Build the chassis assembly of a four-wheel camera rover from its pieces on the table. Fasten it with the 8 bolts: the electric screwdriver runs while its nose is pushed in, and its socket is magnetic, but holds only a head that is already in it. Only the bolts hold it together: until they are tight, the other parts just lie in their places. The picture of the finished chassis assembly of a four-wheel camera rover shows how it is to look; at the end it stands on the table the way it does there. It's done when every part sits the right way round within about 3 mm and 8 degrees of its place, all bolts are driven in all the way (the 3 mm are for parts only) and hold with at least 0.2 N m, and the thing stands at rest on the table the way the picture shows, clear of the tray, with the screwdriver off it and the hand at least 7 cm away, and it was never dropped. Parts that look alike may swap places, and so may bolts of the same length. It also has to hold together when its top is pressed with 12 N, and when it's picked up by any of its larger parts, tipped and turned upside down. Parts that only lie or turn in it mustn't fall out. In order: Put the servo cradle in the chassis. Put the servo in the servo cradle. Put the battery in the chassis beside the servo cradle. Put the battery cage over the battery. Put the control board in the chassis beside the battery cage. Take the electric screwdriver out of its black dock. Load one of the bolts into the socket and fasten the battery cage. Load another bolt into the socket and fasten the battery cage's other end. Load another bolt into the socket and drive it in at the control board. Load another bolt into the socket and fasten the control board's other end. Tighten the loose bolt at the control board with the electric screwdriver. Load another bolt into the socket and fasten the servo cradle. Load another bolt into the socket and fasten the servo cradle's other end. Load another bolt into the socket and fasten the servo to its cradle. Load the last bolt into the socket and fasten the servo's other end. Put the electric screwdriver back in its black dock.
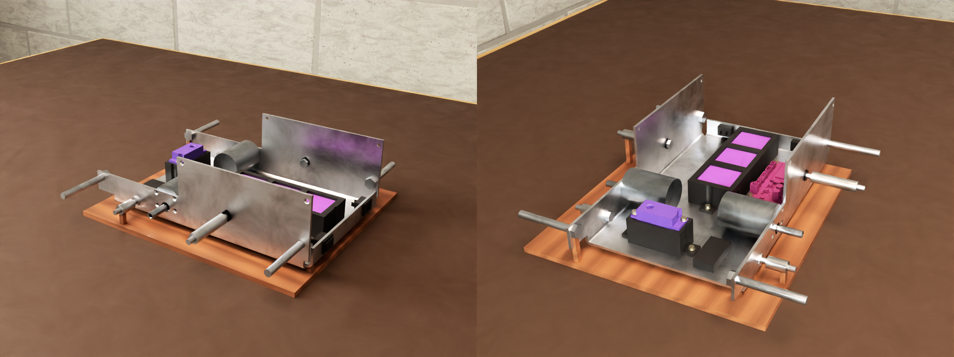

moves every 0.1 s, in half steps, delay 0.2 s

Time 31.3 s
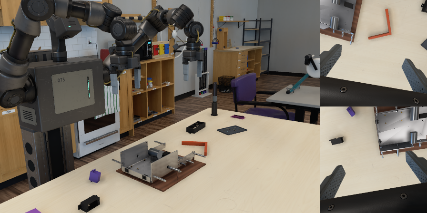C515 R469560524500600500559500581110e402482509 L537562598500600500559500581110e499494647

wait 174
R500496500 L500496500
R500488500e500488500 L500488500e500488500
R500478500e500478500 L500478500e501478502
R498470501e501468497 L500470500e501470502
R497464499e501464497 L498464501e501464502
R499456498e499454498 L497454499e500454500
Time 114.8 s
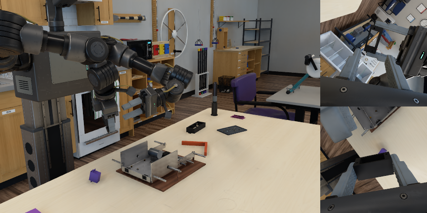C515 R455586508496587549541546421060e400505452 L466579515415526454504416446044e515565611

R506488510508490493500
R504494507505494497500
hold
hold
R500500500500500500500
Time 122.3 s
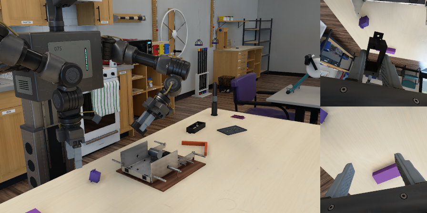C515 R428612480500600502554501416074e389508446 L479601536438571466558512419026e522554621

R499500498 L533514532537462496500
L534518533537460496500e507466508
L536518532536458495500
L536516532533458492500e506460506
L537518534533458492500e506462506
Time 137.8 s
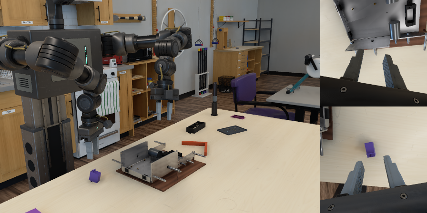C515 R434626523499600500470500405037e426524470 L502596550496596474592514536035e526518624

R500536500 L458438441475538489500
R500524500 L460438445475534489500e493476488
R500512500500500500500 L468444450477530488500
L472452456479528489500
L477460465483522491500
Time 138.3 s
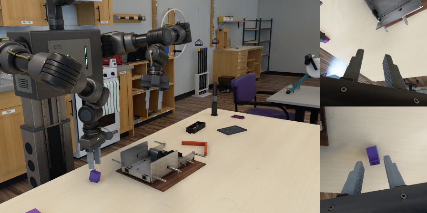C515 R434636524500600500467500406037e428535472 L492580534492588454600509500035e524512621

L481470472486518492500
L485476479490512494500
L489484486492508495500
L493490492
L498496497497502499500
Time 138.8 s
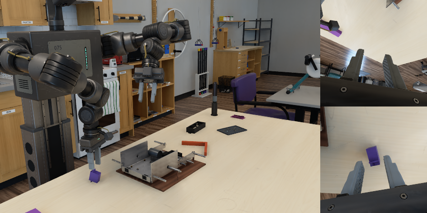C515 R434636524500600500467500406037e428535472 L486571526489583445598500482035e523509618

hold
L500500500
hold
hold
hold
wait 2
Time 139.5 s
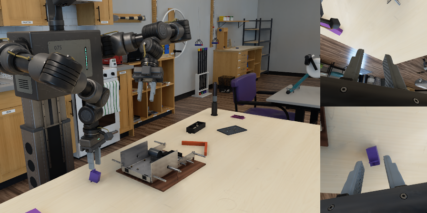C515 R434636524500600500467500406037e427535472 L486570525489582443598499481035e523509618

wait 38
R500502500
R501510502500496500500
R501518502500494500500
R501526502
R499532503500498500500
R500532500
R499526498e501516506
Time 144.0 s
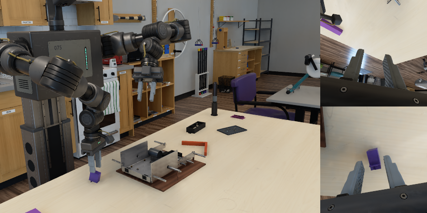C515 R435641525499600500469500405037e427538472 L486570525489582443598499481035e523509618

R499518498
R500512500
hold
hold
R500500500499500498464
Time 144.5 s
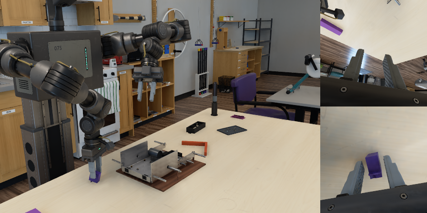C515 R435646525499600500470500405037e427543473 L486570525489582443598499481035e523509618

hold
hold
hold
hold
hold
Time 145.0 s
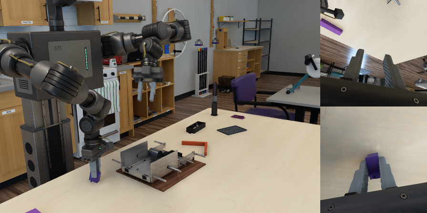C515 R435646525500600500470500405020e428543473 L486570525489582443598499481035e523509618

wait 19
R500496500
R500486500
R503472501
R503454501
R503436501501502502500
R506420499503504501500
R512410497504510500500
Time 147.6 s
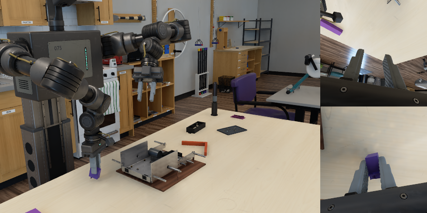C515 R435640525500600500470500405020e428538473 L486570525489582443598499481035e523510618

R519408496507516500500
R527408495512522500500e473420474
R535418496514530501500
R543428493517536501500
R547440493520542502500
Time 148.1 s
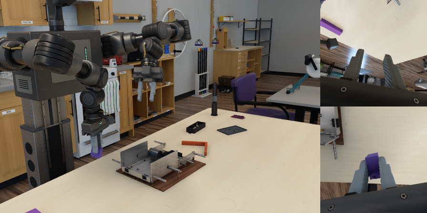C515 R438620524501600504461504408020e424519468 L486570525489582443598499480035e523509618

R550446491522544501500
R551456493523544503500
R551464493524544505500
R551468493524544509500
R553468492525544511500
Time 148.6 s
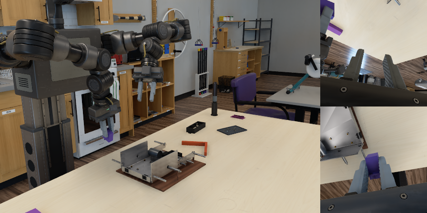C515 R452601522504597523428519433020e414511460 L486570525489582443598499481035e523509618

R556468492523544512500
R555468490524542513500
R551468493524540513500
R549468492524540513500
R547470493524538516500
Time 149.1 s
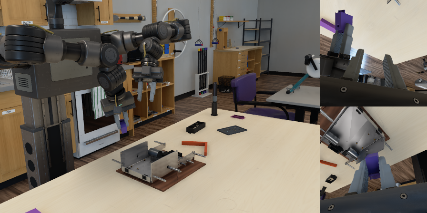C515 R466592520508591542406521472020e410514456 L486570525489582443598499481035e523509618

R544472492522534517500
R541478494518528515500
R533482497517524513500
R526484496513520511500
R520486495510514508500
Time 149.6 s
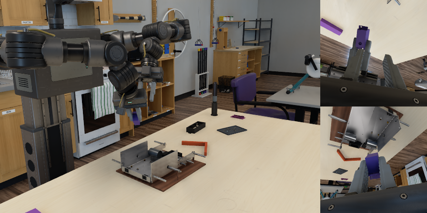C515 R478585517511582556401509507020e411518457 L486570525489582443598499481035e523509618

R515490498509510507500
R509494499507508503500
hold
hold
R500500500
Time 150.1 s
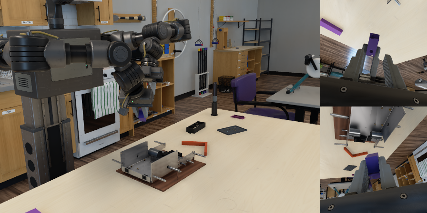C515 R484582517513577562402500520020e413520457 L486570525489582443598499481035e523509618

hold
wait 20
L499502498
L496512493
L492522486
L493528481
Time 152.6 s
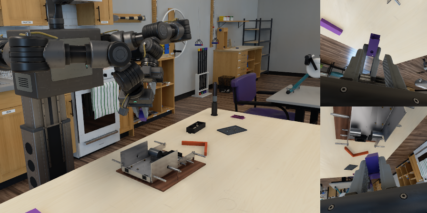C515 R484582517513577562402501520020e412520457 L486570525489582443598499481035e523509618

L498530480
L497526483
L497520488
L498514492
L497510495
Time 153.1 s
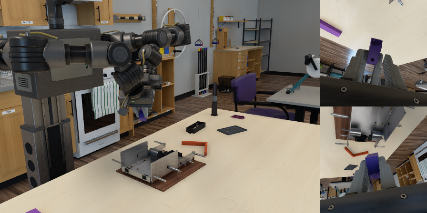C515 R484582516513577562402501520020e412520457 L484577521489582444598499480035e523514613

L498504497
hold
L500500500500500500464
hold
hold
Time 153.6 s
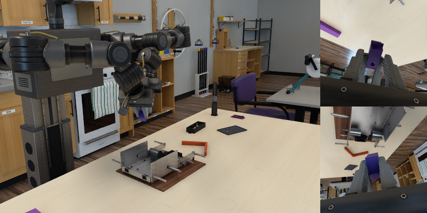C515 R484582517513577562402501520020e412520457 L484579519489582443598499480035e523516611

hold
hold
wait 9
R500500500500500500515
R500500500500500500514
hold
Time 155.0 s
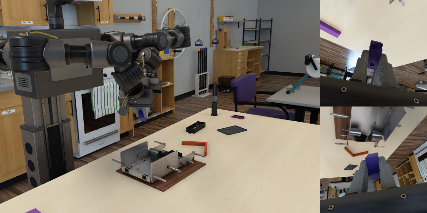C515 R484582517513577562402501520020e412520457 L484579519489582443598499481019e523516611

hold
R500498500
R498490492 L502508508
R494478482 L505518516
R489468469498500501500 L510530529504496502500
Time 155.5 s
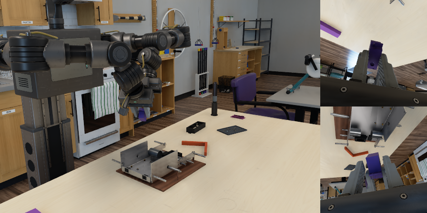C515 R484581516513577562402501520034e413520457 L484580519489582443598499480019e523516611

R480466458495500503500 L515538540509490507500
R457496456486500504500 L524538551515480514500
R434532456477500504500 L531538556520472518500e508504533
R419554455473500505500 L536538560523468519500
R415560455471500506500 L538538564526466520500
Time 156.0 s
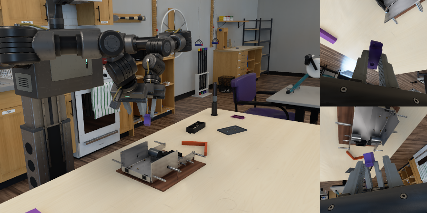C515 R477578507512581557402500520034e407514454 L488588529489585449599508491019e525521617

R415564455472498507500 L539542565527466519500
R418560453470498509500 L542538563528464516500
R417560451469500507500 L541538561527464514500
R418560453471500506500 L537536562526464512500
R421558457472500507500 L537538562525462511500
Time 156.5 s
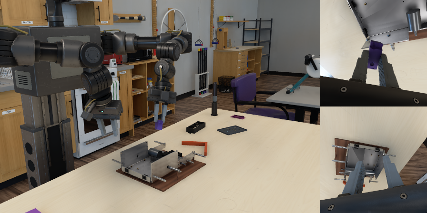C515 R455594495507594533402500520034e396514447 L499599546488593467594522526019e526522625

R425552461474500506500 L539538561526462508500
R435544465475500505500e480508493 L539544561526462508500e501508509
R444538468480500505500 L538550559525464506500
R454530474483500503500 L532556550522468506500
R463522480486500504500 L526560540518474503500
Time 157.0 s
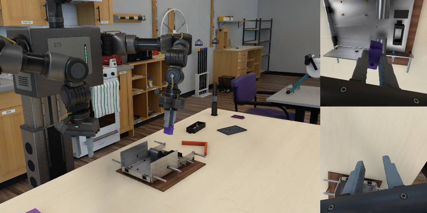C515 R435608484502599510402500520034e388518444 L509610562487598485576519562019e527525630

R472518484490500503500e500500500 L517566529513482502500
R482512490494500501500 L510562517506490499500
R491506496e501492502 L505552509
R495504499498500501500 L502544503
L502526499
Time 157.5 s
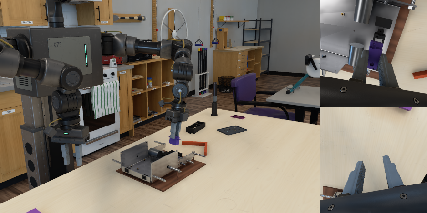C515 R427613480500600501402500521034e386519443 L515626571487599495564512576019e526533630

L500518500
L499510498
hold
hold
hold
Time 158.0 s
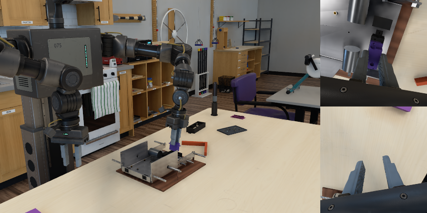C515 R427613479500600500402500521034e386518443 L515632571487599495564512576019e526538630

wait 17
L500500500
L500506500
L502510499
L502510499
L500510500
L499508503
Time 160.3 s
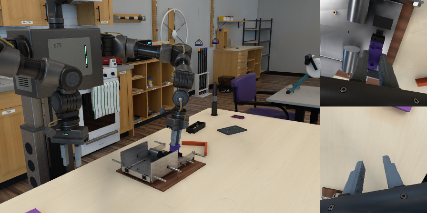C515 R427613479500600500402500520034e386518443 L515633570488599494564512576019e526539629

L501506502
L503504501500498500500
L504502500
L505502501
L507504503
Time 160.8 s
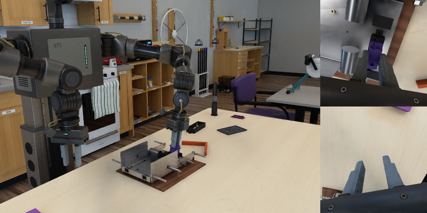C515 R427613480500600500402500520034e386518443 L515635570487599494563512576019e525540629

L504504502498500497500
L499502503494500490500
L497500502
L497498502499500494500
L497500499508500493500
